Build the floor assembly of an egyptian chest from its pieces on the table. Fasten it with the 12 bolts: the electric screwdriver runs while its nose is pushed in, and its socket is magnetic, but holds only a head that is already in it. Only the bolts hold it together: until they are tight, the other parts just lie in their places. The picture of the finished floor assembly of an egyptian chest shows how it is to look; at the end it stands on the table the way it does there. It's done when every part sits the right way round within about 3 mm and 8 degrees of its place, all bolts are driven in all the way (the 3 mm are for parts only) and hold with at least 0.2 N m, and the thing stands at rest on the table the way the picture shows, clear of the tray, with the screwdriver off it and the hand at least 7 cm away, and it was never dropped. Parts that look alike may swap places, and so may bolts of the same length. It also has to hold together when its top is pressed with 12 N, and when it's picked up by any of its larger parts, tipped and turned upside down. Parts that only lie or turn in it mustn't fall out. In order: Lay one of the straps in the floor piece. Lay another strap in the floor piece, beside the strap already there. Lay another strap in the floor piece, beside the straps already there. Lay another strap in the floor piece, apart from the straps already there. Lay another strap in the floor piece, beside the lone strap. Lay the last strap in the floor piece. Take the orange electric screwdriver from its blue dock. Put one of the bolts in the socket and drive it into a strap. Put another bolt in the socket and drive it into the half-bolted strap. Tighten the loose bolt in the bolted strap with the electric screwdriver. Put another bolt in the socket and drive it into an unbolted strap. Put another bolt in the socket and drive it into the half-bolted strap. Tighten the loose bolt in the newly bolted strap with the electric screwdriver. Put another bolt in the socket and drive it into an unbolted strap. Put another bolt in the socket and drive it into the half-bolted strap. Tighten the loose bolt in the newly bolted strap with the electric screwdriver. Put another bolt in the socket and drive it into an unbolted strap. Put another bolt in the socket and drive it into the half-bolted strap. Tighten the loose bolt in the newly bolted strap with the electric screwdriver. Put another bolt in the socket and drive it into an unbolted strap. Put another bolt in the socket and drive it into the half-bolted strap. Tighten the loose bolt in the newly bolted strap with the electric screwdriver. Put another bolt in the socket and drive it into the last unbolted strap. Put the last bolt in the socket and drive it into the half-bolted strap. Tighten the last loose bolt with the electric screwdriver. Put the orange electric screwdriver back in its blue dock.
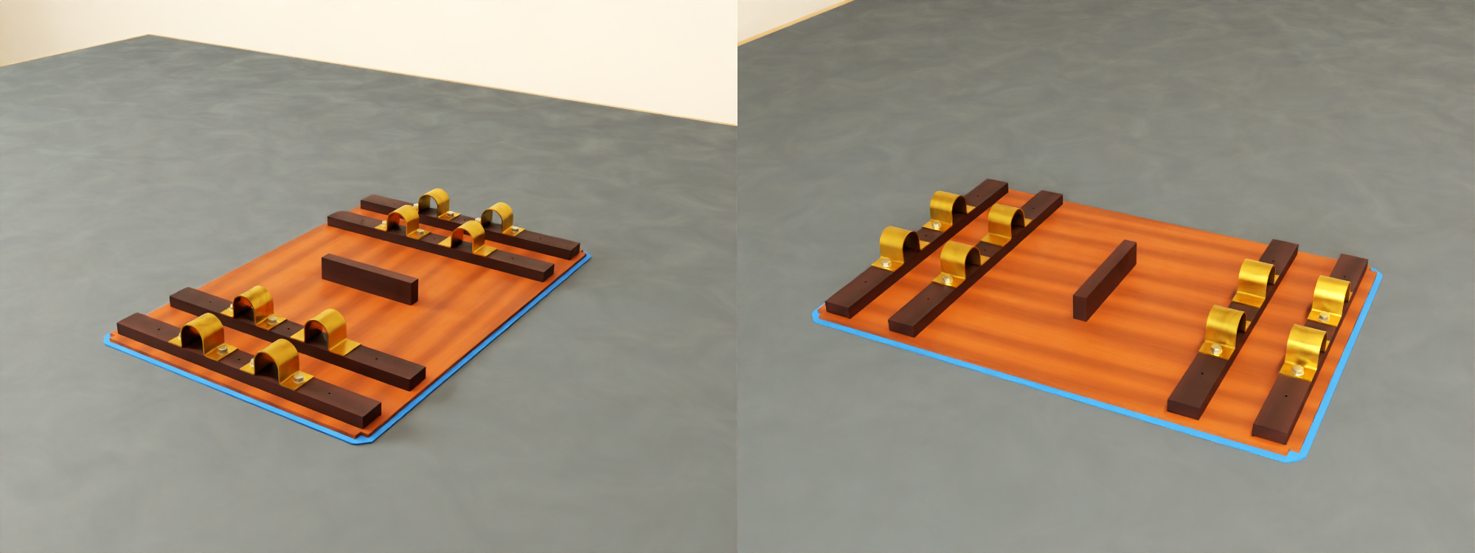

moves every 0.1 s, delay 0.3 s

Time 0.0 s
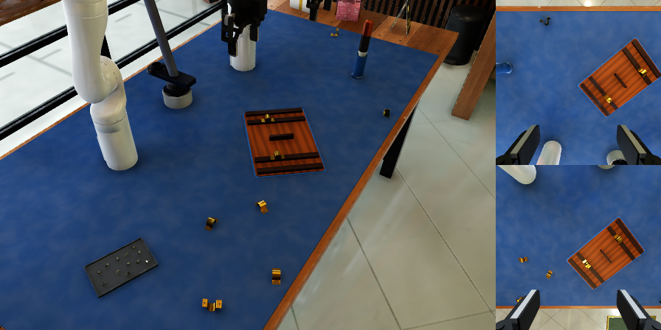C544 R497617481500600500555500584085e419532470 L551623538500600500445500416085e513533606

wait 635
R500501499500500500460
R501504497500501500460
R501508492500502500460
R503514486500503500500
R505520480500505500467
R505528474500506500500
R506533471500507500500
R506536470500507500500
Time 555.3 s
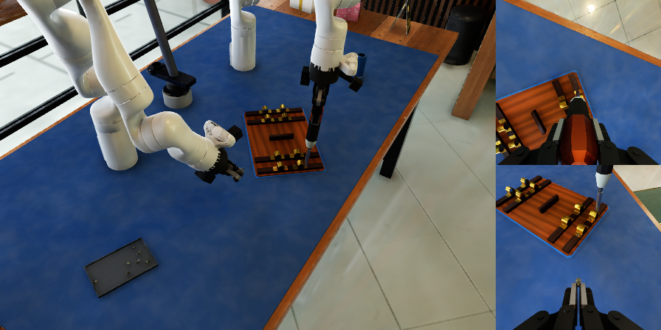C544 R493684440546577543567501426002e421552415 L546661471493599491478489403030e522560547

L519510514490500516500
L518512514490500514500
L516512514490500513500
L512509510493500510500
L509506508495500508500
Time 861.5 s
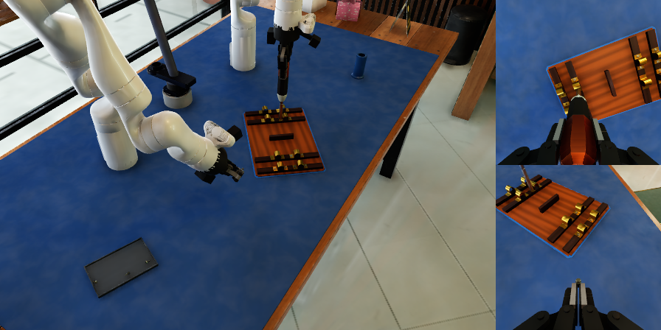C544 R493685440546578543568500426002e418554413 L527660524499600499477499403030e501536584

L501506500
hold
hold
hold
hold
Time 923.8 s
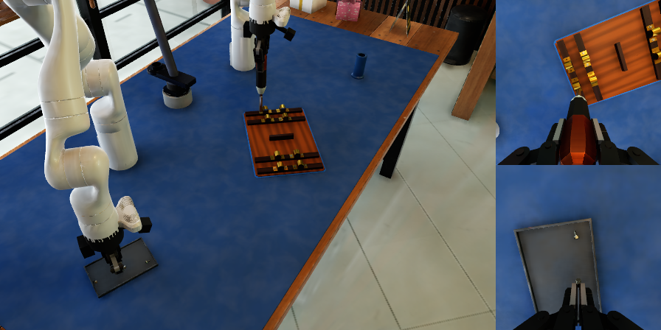C544 R425699378500600500546500411002e415551416 L510660533501600500477501403030e497533595

R528484524506497494500
R531485528506497493500
R532487530507497492500 L500504500
R533488531508496491500e495496506
R535487529507496491500
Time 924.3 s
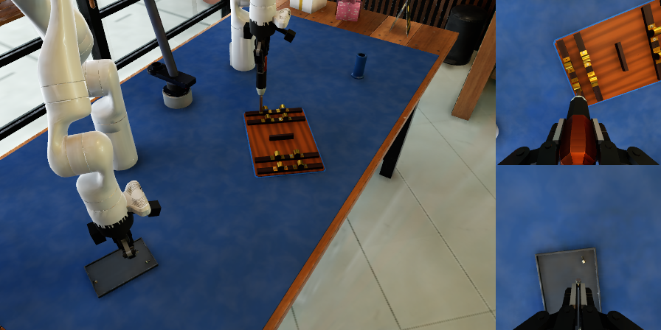C544 R434693386506600506549502413002e413547421 L510661533501600500477501403030e497533594

R535488529507496491500
R535491529507496490500
R534493529507496490500
R534494529507497490500
R534495529507497490500 L500501500
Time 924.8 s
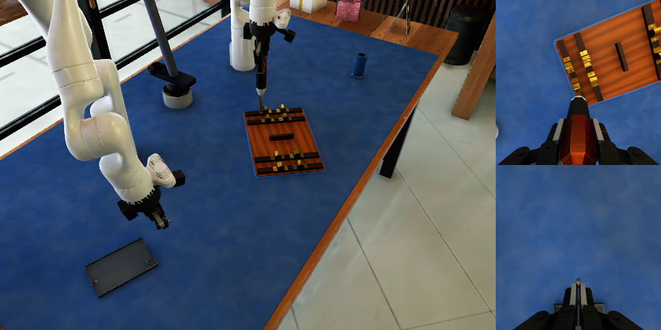C544 R452686402520596518555505416002e411544425 L510661533501600501477501403030e497533594

R535497529506497490500 L500498500
R536499530506497490500
R535501531506497490500
R534502530506497491500
R532503528505497491500
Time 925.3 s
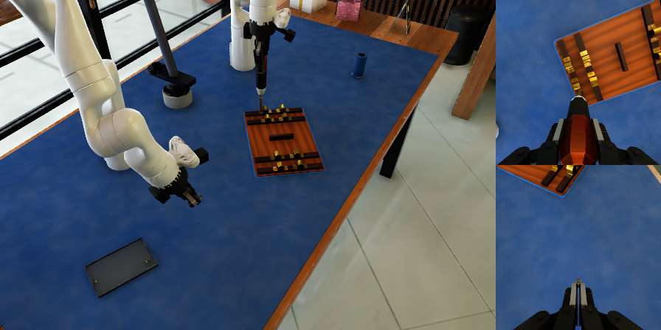C544 R470683417534589531561505421002e410546422 L510660533501600501477501403030e497533594

R529503526504498492500
R524503524503499494500
R518502519502499496500
R513501515e507505495
R508500510
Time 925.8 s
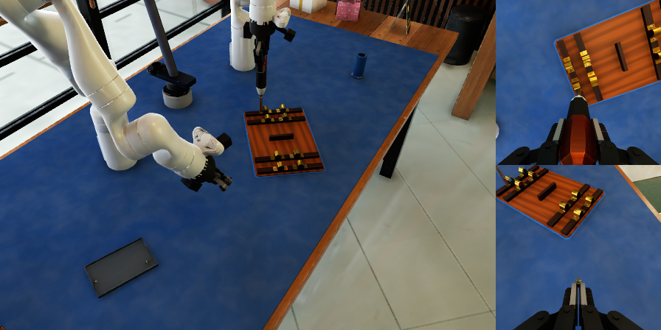C544 R487684433544580541566502425002e411554412 L510660533501600501477501403030e497533594

R504500506
R502500501500500499500
hold
hold
hold
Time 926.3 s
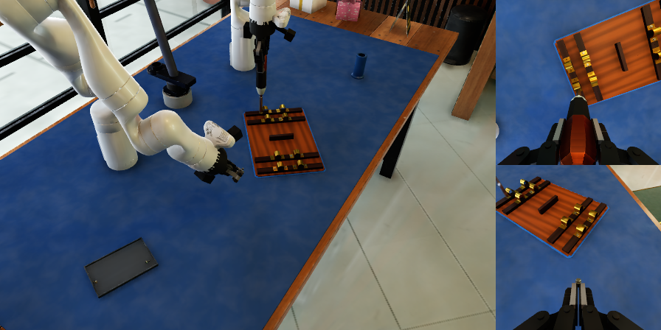C544 R493684440547577543566501425002e413556409 L510660533501600501477501403030e497533594

hold
hold
hold
hold
hold
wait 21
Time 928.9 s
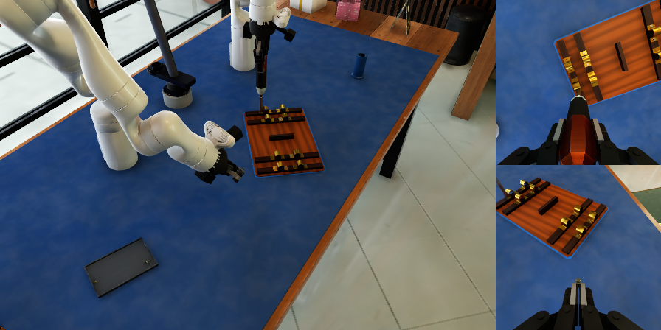C544 R493684440547577543567501425002e413556408 L510660533501600501477501403030e497533594

hold
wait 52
L500501499
L498501496503500499500e495502489
L496500492505500497500
L492502487509500495500
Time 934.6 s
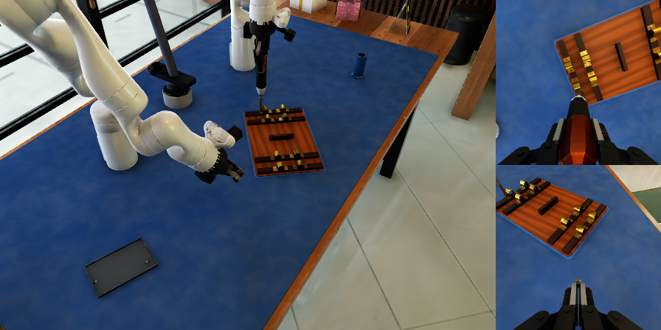C544 R493684440547577543567501425002e413556408 L510660533501600501477501403030e497533594

L490503481513500493500
L488505476516500491500
L487507476517500491500
L487509476517500491500
L487511477516501491500
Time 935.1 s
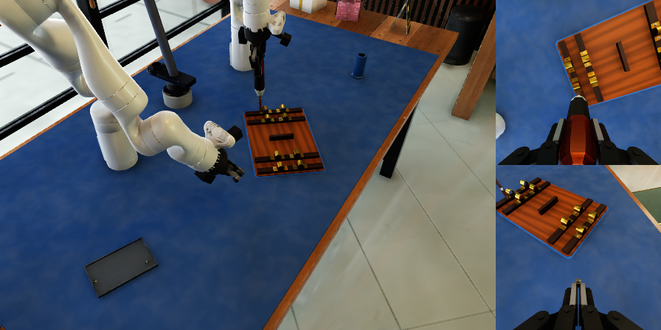C544 R493684440547577543567501425002e413556408 L507661527507599513478515404030e493537581

L488513478516501491500e474544444
L489513479514500492500
L491511483512500493500
L494508488508500495500
L496501493504500497500
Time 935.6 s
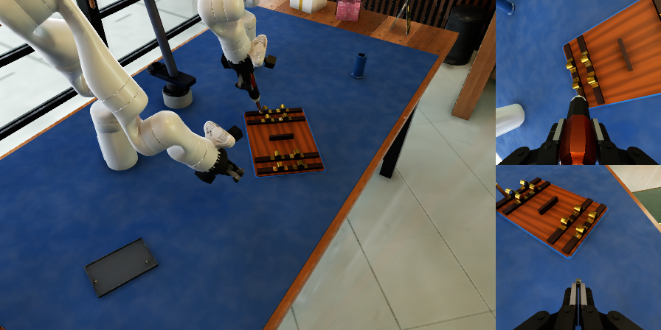C544 R493684440547577543567501425002e413556409 L501665515522588543482547413030e482555548

L498494495
L499491496
L499492497
L500496499501500500500
L500498500
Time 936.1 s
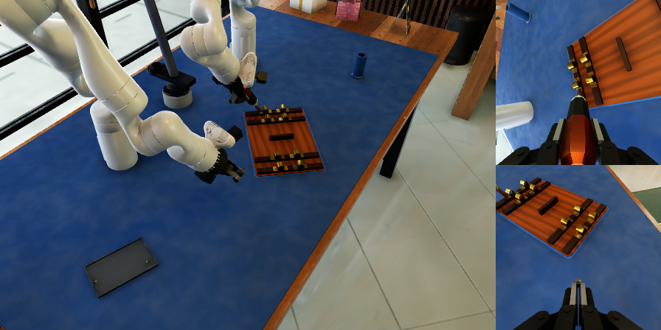C544 R493684440547577543567501425002e413556408 L498668509529579554486559420030e477569536

hold
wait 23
L500498499
L499496499
L499491498499500500500
L500486495498499501500
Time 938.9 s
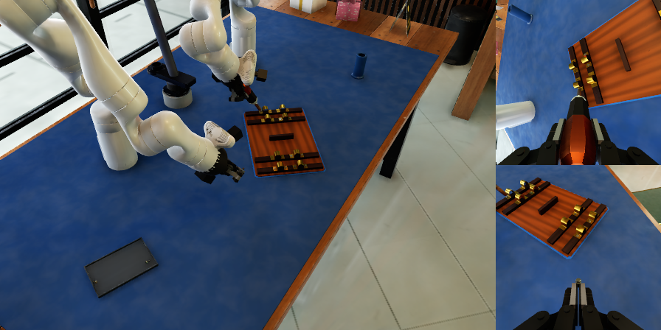C544 R493684440547577543567501425002e413556408 L497666508528579554486559421030e477569536

L503479491495498503500
L508474487492496506500
L511470482487494509500
L515469478484491511500
L518470475481490513500e531473527
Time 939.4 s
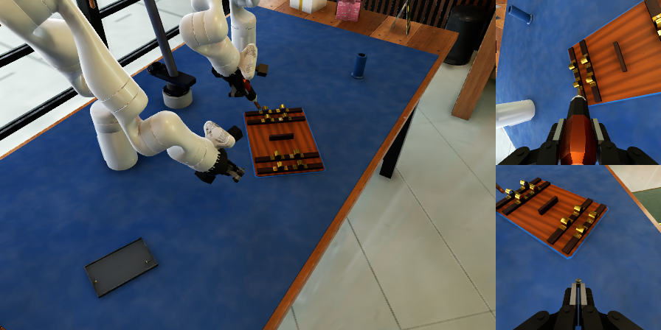C544 R493684440547577543567501425002e413556408 L498661506526582551486556418030e479566538

L521472474479489516500
L522476474478488517500
L523481473478488518500
L521487473479488518500
L521493474479488519500e530490522
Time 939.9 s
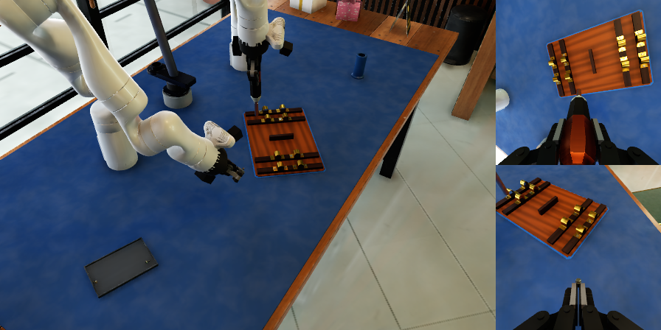C544 R493684440547577543567501425002e413556408 L506646495501597526491526404030e494553550

L518499475480489519500
L517504476482489518500
L513509477484490517500
L511513478485491516500
L509515480487492515500
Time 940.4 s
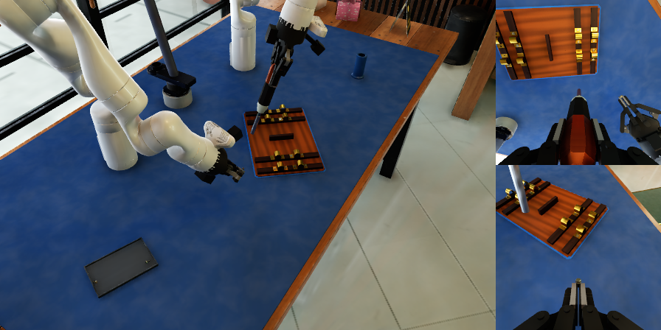C544 R493684440547577543567501425002e413556408 L517640481468594485511488401030e511546563

L506516482489494513500
L502514485491496510500
L500513488494497507500
L499510492497498504500
L498506497
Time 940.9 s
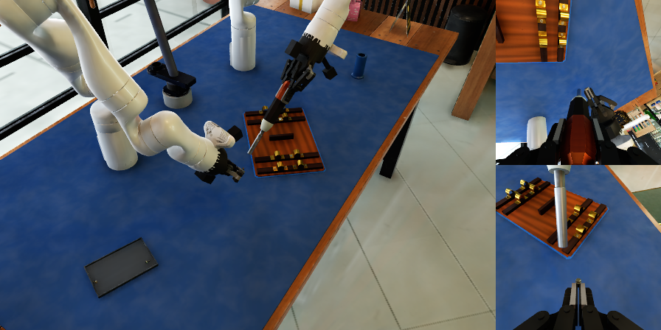C544 R493684440547577543567501425002e413556408 L522647470449575457531469410030e527550563

L498502499
hold
hold
hold
hold
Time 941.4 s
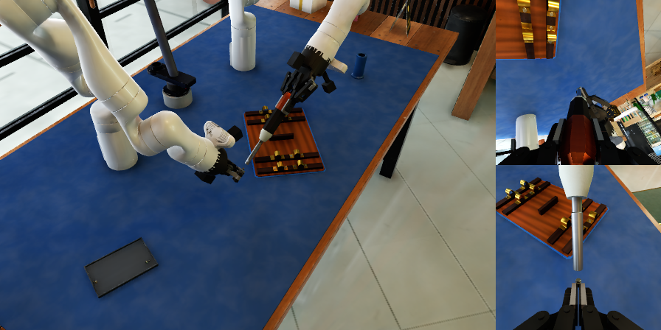C544 R493684440547577543567501425002e413556408 L522651466446569452535467413030e531553561

L500499500
L500499500499500501500
hold
hold
hold
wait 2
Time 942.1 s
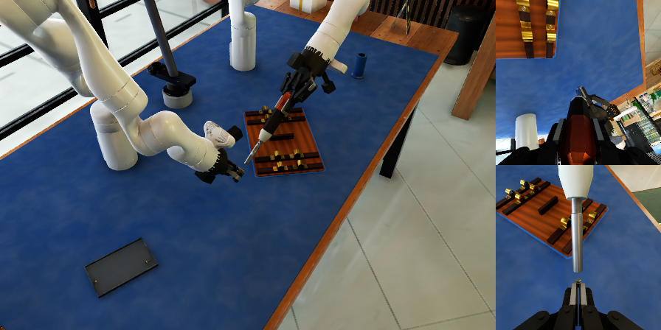C544 R493684440547577543567501425002e413556408 L522651466446569452536466413030e532553561

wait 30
L499500500
L499501499
L498503498
R500499500 L497504497
L497504497
L498503498
L499503499
L499502499
